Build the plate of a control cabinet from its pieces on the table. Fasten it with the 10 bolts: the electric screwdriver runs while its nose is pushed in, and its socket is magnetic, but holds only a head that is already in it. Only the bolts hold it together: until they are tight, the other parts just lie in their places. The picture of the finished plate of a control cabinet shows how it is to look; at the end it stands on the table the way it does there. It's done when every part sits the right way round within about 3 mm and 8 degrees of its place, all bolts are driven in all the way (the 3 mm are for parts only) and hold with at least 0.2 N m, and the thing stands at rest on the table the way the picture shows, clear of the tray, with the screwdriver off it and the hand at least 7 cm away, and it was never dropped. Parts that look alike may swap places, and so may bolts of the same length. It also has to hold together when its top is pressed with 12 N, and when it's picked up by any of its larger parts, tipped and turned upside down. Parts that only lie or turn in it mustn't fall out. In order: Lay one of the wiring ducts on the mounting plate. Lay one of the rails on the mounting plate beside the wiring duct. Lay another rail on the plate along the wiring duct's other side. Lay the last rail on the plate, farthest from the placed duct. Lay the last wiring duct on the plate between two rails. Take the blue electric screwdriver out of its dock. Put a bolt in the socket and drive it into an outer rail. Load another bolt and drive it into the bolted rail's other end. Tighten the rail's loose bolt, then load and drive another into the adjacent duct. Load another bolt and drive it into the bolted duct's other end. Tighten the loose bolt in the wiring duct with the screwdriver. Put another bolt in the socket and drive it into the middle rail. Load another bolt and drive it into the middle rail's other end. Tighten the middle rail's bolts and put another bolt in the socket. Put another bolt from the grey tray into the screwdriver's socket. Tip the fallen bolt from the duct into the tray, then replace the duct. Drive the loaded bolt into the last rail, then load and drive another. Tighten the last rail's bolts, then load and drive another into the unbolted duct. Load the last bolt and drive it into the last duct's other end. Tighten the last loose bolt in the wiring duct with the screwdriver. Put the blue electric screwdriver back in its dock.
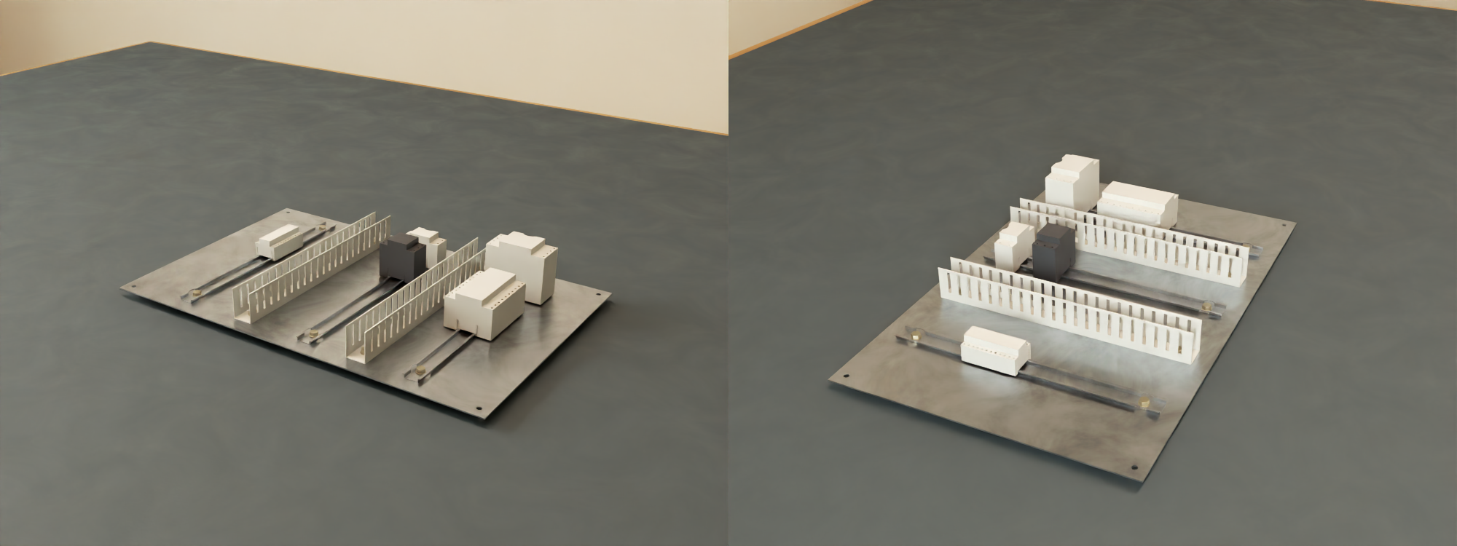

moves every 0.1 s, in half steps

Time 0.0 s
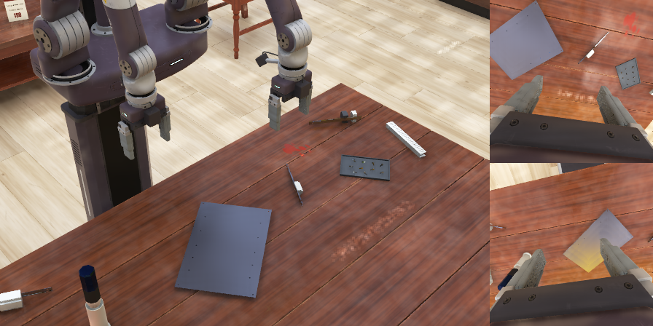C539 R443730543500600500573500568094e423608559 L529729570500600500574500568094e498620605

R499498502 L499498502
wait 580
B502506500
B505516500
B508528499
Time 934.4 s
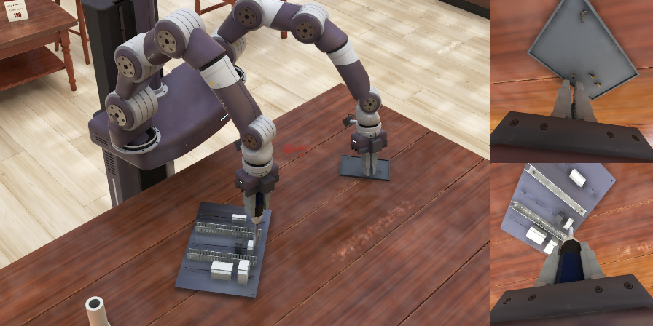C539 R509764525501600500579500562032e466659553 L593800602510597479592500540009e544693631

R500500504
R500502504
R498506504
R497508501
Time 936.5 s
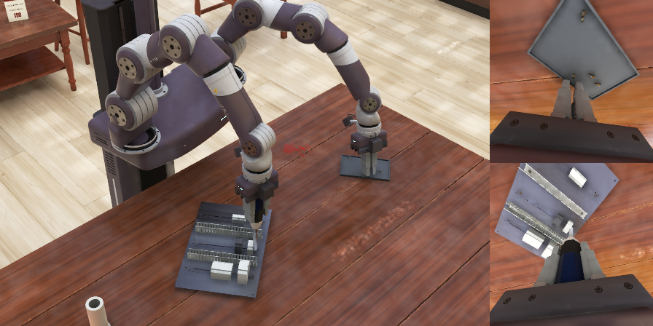C539 R509770526501600500579500562032e468662552 L594800602510597479592500540009e544693631

R497498501 L498498499495500497500
R497500501 L501500498489500496500
L501502498487500495500
R496500498 L501506498488500493500
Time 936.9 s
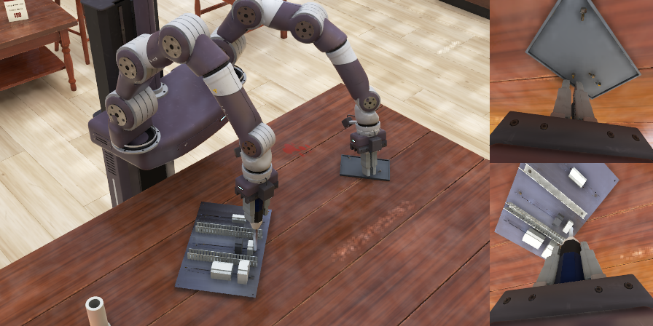C539 R509770526501600500579500562032e468662552 L594800602512596473592500540009e543693633

L500506500
R497500496 L499506502496500498500
L497506501
R497498496 L497506501
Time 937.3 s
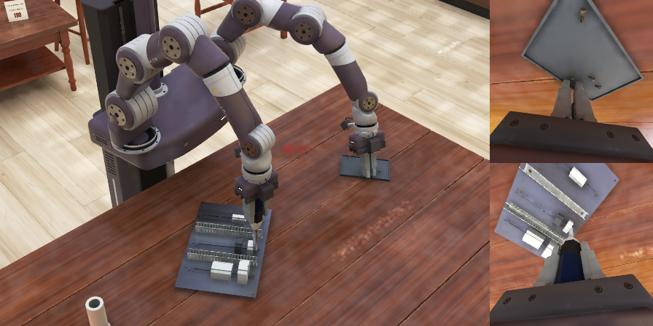C539 R509770525501600500579499562032e468662551 L594802602514594470592499540009e543695634

hold
hold
R499498502
R499496502
hold
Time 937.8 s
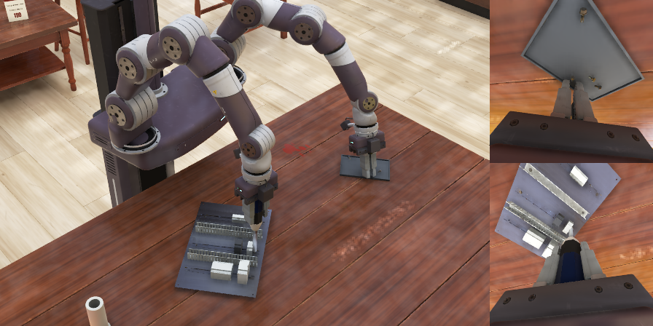C539 R508770525501600500579500562032e468662551 L594802602514594469592499540009e543695634

hold
hold
R497500501
R497502501
R499502502
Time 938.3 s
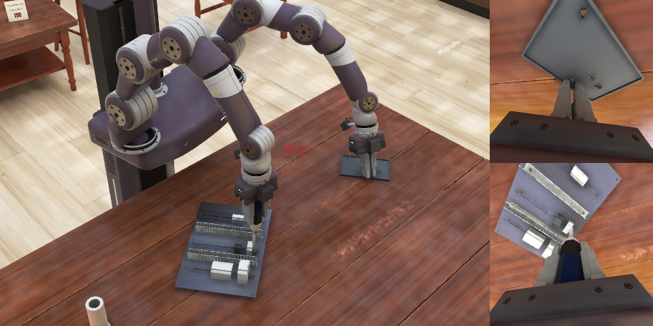C539 R508771525501600500579500562032e468662551 L594802602514594469592500540009e543695634

R499496502 L499498502
hold
hold
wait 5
R499498497 L498500499
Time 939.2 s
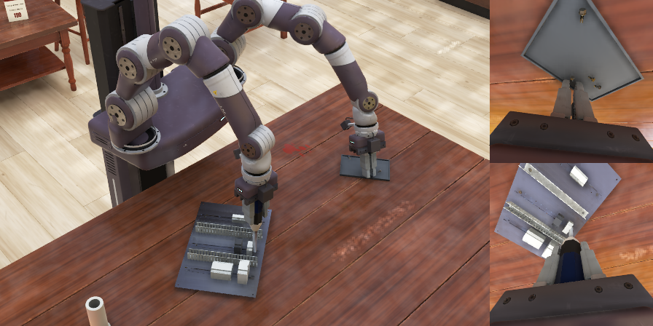C539 R508771525501600500579500562032e468662551 L594802602514594470592500540009e543695634

R500500496 L496498498500500500503
R501500498 L496498498500500500503
R502498505 L495500497500500500496
R498498504 L496500503
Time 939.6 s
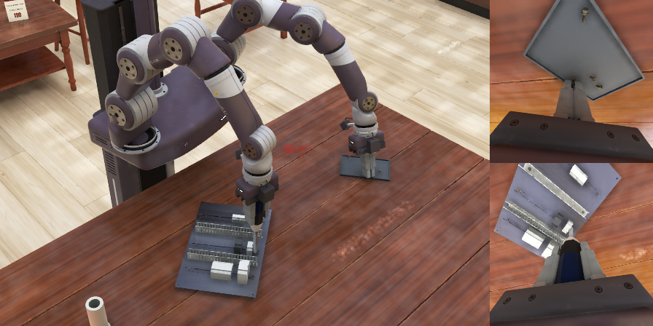C539 R509771525500600499579500562032e469663551 L594802602514594470592500540004e543695634

R495498502 L497500510502500501500
R496498498 L493500517505500503500
R503498499 L490498518508500502500
R502498501 L490500518515500506500
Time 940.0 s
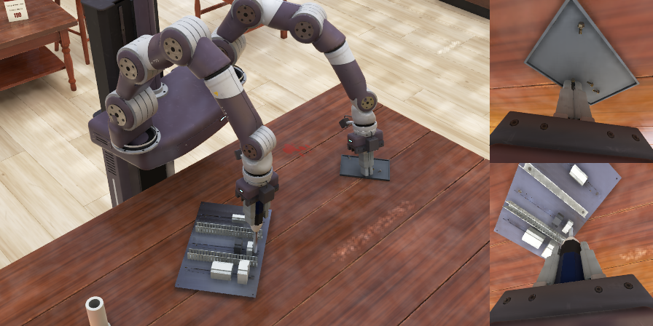C539 R509771524500600500579500562032e469663551 L593802605512596474592499540004e543694634

R495498504 L490500518522500510500
R495498502 L490502518524500511500
R497498496 L494502515523500508500
R498498495 L497500510517500507500
